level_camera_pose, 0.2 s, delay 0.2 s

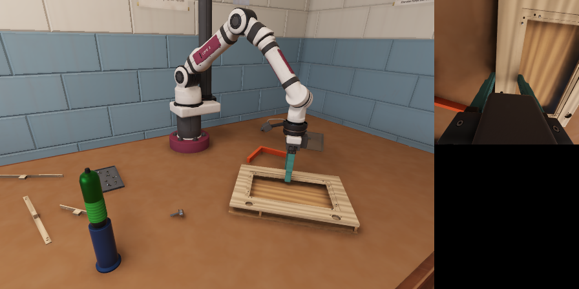R 231 391 665, 0 100 0, -23 0 -97, 49. Camera 426, 1 40 91, 100 -2 0
R558598416500600500477500403049

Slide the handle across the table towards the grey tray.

R554597417500600500476500403039
